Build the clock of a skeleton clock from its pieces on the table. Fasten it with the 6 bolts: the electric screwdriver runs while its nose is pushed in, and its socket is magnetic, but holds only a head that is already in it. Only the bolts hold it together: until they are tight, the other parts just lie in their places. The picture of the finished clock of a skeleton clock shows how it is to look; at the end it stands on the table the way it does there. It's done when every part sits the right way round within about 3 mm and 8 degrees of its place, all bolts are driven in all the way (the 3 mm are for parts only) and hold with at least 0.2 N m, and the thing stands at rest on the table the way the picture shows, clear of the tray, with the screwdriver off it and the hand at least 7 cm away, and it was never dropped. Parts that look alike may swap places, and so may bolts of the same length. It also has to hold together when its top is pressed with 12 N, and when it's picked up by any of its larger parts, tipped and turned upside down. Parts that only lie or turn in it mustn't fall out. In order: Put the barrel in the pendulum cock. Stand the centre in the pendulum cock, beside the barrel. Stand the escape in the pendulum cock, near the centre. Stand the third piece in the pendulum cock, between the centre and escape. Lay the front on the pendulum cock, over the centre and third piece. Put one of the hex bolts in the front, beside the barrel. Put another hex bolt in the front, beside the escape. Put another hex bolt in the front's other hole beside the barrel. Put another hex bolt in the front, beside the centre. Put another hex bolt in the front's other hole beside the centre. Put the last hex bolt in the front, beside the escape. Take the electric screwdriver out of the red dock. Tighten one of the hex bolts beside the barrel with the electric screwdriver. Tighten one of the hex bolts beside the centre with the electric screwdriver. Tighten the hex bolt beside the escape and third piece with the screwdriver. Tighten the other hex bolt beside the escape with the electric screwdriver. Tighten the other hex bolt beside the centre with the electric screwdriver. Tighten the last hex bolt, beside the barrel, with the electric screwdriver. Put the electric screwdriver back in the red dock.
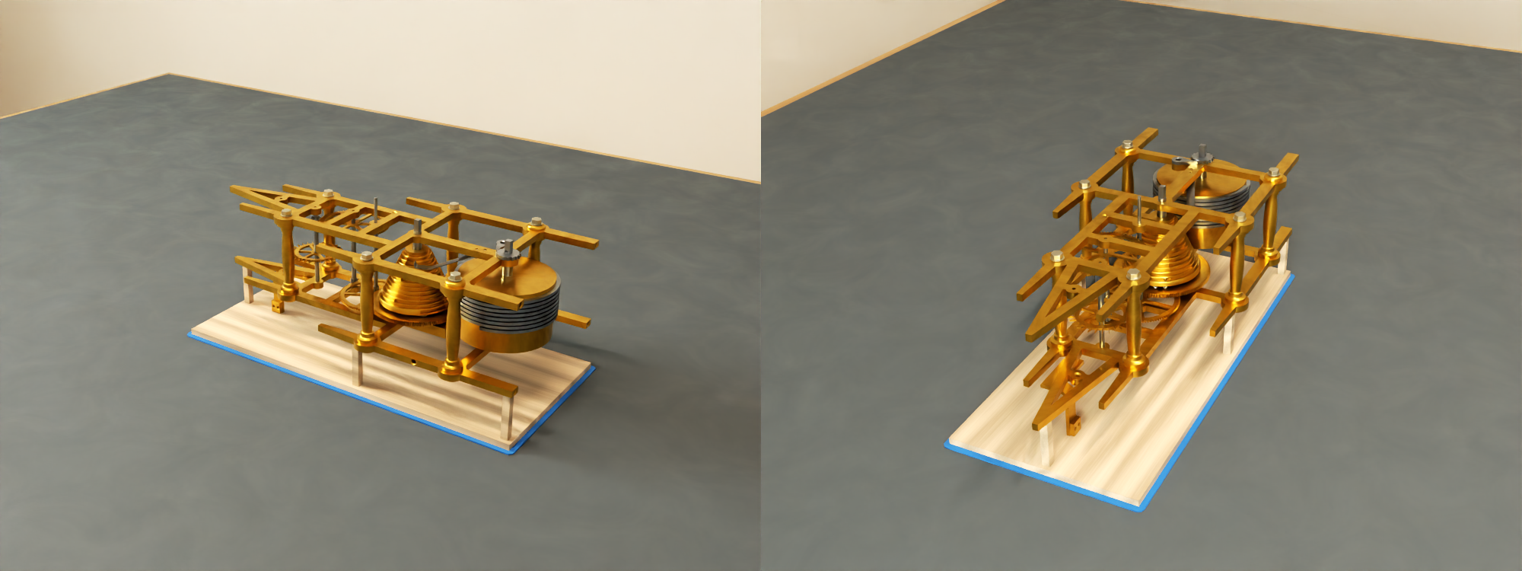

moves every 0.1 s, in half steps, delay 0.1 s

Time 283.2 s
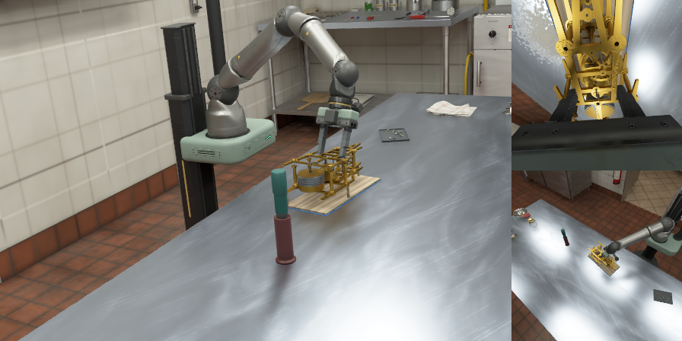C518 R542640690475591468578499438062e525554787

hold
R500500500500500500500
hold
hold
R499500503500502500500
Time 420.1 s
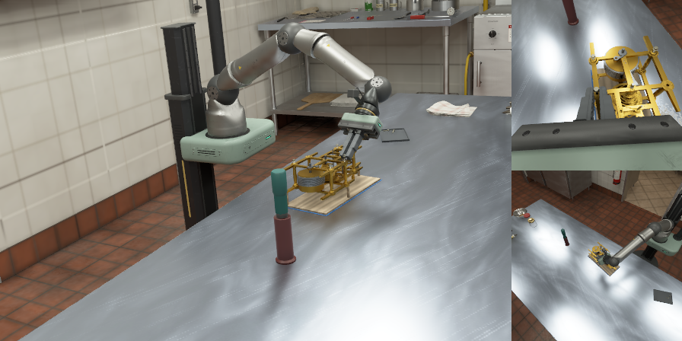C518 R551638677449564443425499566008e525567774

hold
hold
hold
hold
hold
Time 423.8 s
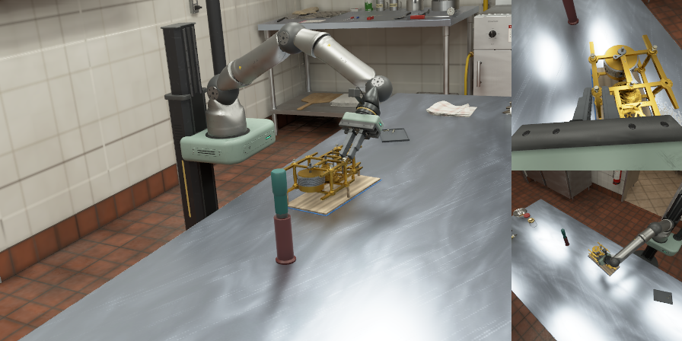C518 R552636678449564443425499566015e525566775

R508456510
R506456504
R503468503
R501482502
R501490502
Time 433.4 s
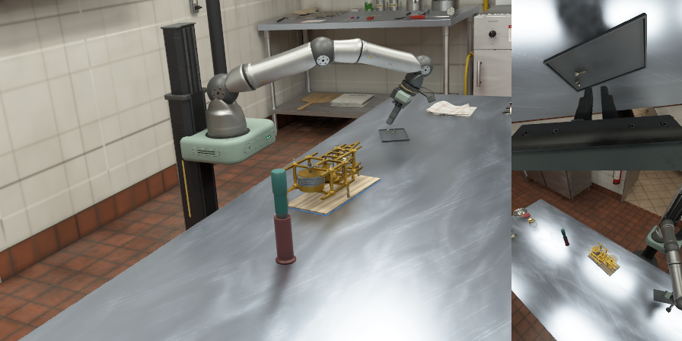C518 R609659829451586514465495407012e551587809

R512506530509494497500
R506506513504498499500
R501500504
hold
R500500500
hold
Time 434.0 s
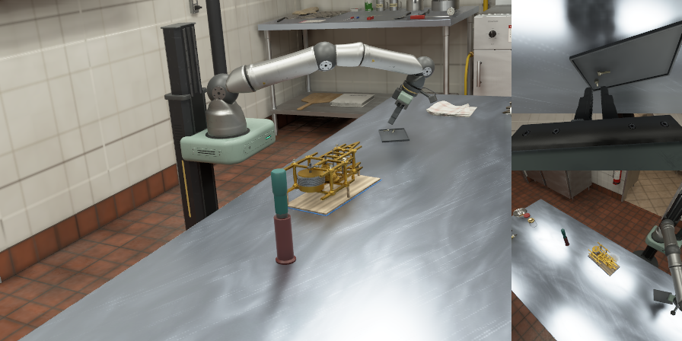C518 R611659833452586516467500405012e552589811

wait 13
R498504501
R494514502
R491522503
R487528505
R489526504
R492516501
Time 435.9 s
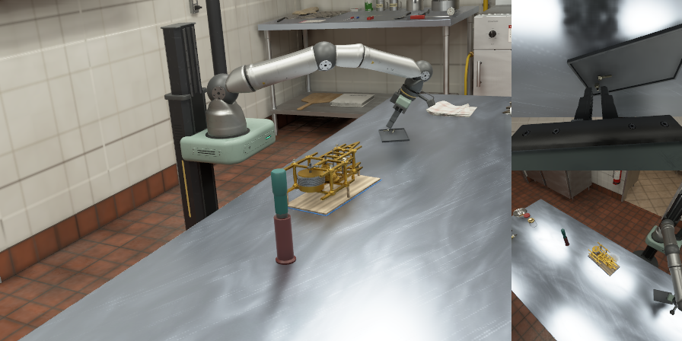C518 R609665834452586516467500405012e552589810

R496508499500498500500
R498502501
R499502503
hold
R500500500500500500497
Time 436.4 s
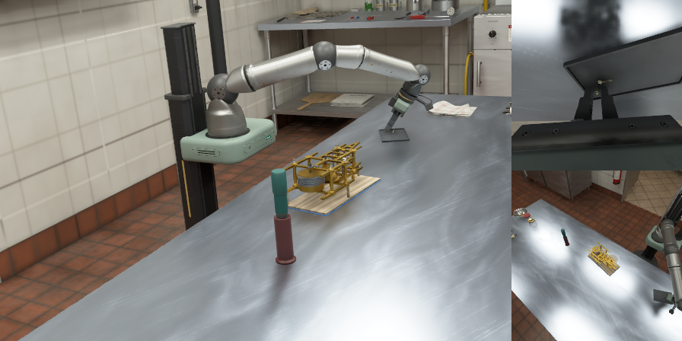C518 R608666834452586516468500405012e552588810

R500500500500500500497
R500500500500500500497
hold
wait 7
R500498500
R500492500
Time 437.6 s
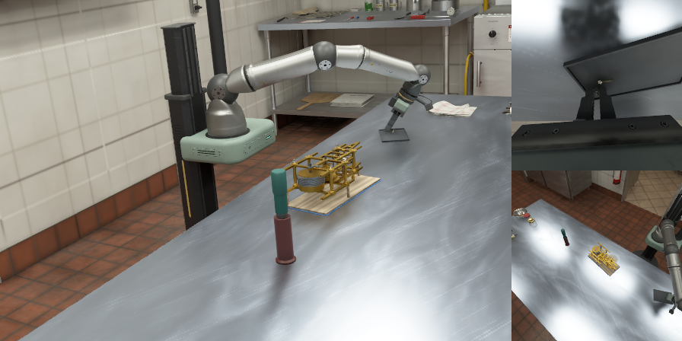C518 R608666834452586516468500405008e552588810

R500482500
R500466500
R500456500
R500462500
R500474500
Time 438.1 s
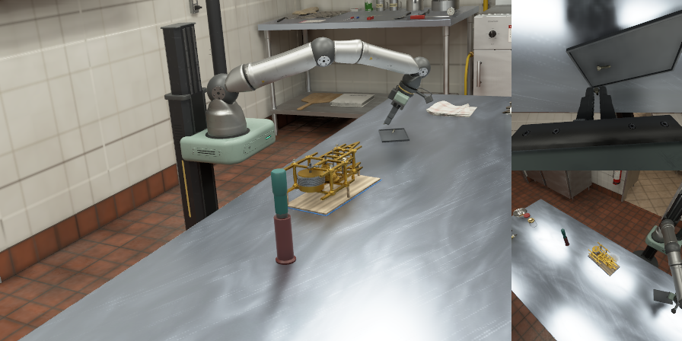C518 R608658834452586516468500405008e551584810

hold
hold
R500500500
hold
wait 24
R495498491498502501500
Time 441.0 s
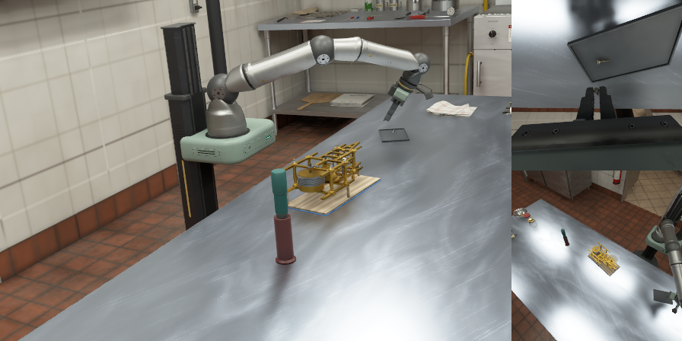C518 R608656834452586516468500405008e550583810

R489496480494506502500
R478492461488510502500
R469488445482514504500
R456484428476520504500
R451482418472522505500
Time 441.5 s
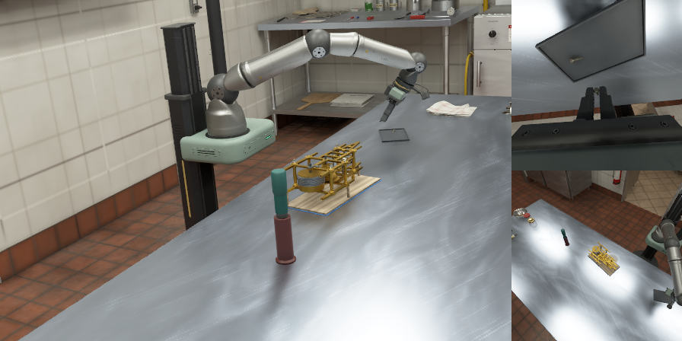C518 R601654822451587510458486410008e545574804

R447476413470524506500
R449476412470526504500
R448476410467526503500
R446476411465528503500
R447478413465528502500
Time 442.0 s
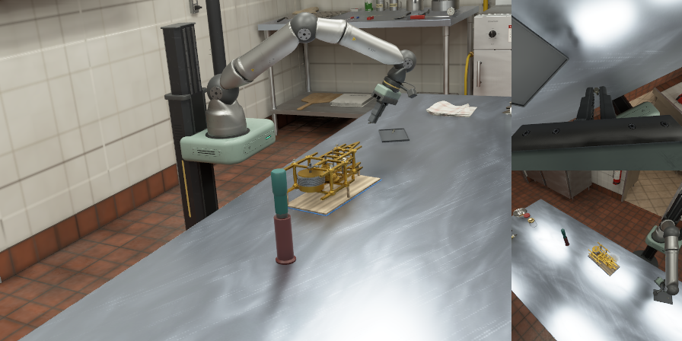C518 R585647796448586495437458435008e534559798

R449478412465528502500
R449478412464530500500
R450480416465530497500
R451480413465530495500
R453482412463530496500
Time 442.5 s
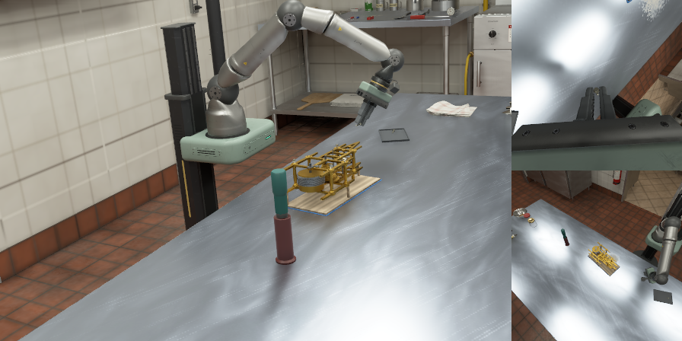C518 R572642774447583483423445468008e525549797

R452484415462530494500
R453484419464528493500
R453482419464528493500
R454478416463528491500
R452478415463526490500
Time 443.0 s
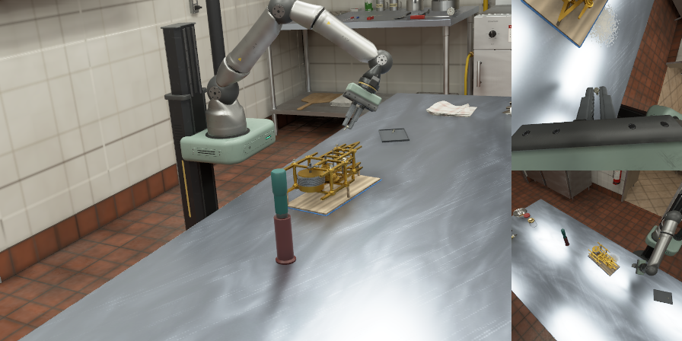C518 R559637751446579470416447511008e519544796

R449476414462526488500
R449478414464526487500
R449480412466524488500
R449486412466522488500
R449492412468520486500
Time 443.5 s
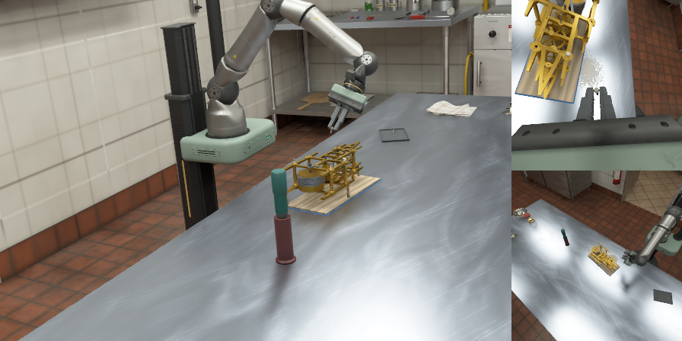C518 R544632724446572456418469549008e514540795

R448494410470516487500
R447496408470514487500
R449496412472512486500
R448496416475510488500
R458510432478508491500
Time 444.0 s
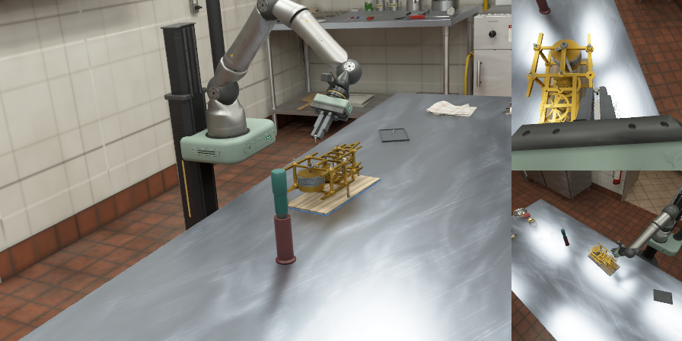C518 R531631702449566446423492563008e511541790

R471524453483506493500
R485526475490504497500
R495522491
R502514499
hold
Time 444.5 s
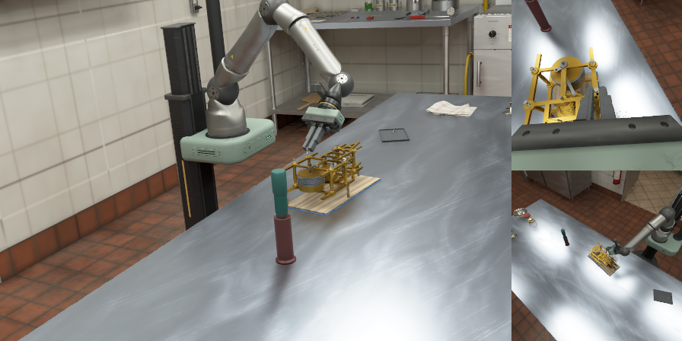C518 R527636695448563442425499566008e513544787

hold
hold
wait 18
R502502499499500498500
R502504499499500496500
R502504499
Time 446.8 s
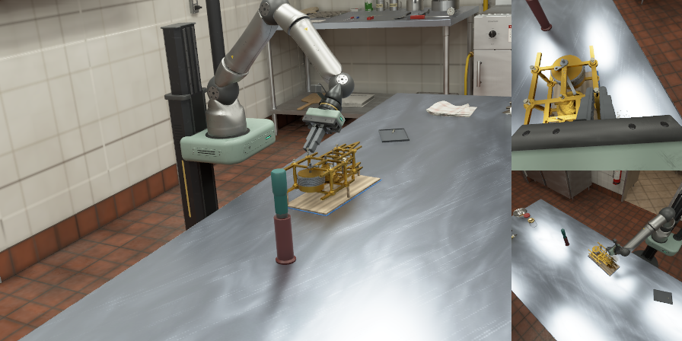C518 R527637695449564442425500566008e513544787

R502502499497500499500
R502502499
R500502500
R499504498
hold
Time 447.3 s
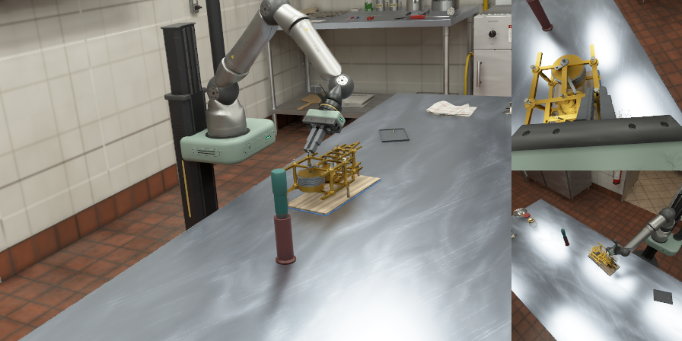C518 R527637695450563441425501566008e514544787

R500502500
R501502502
hold
R500502500
hold
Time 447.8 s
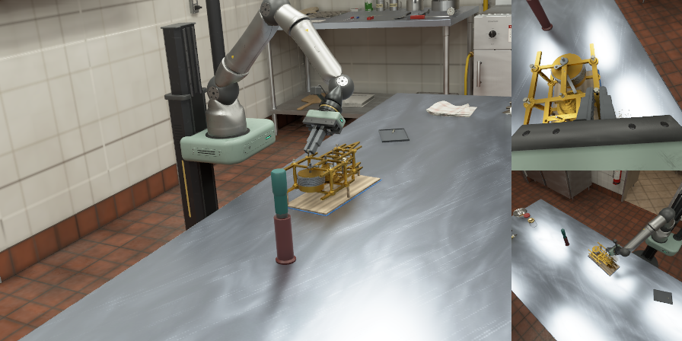C518 R527638695450563441425502566008e514544787

hold
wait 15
R500502500
R500504500
R500504500
hold
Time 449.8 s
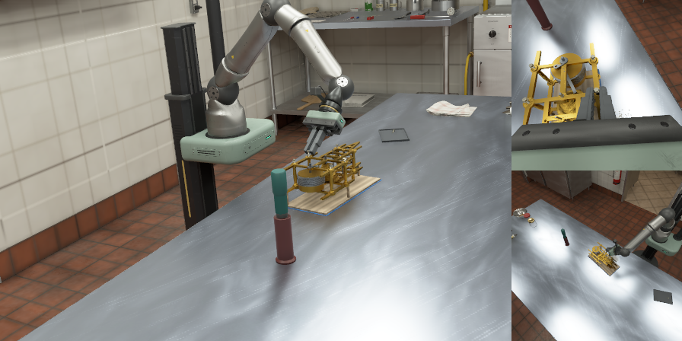C518 R527638695450563441425502566008e514545787

R500502500
hold
hold
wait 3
R500500500500500500507
hold
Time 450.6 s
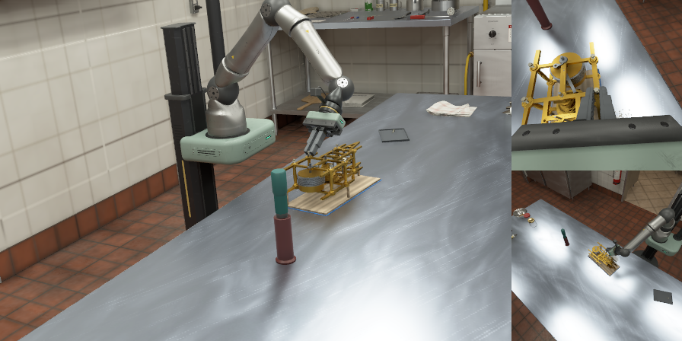C518 R527639695450563441425502566014e514545787

hold
hold
R500498500
R503496503
R505490509
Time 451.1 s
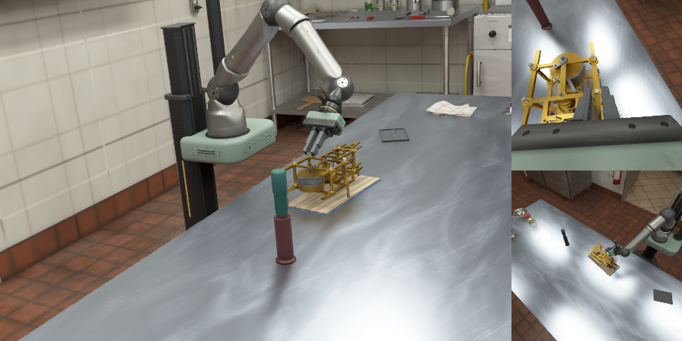C518 R527638695450563441425501566015e514545787

R508478512
R510466511
R510458509
R506458506
R504466505
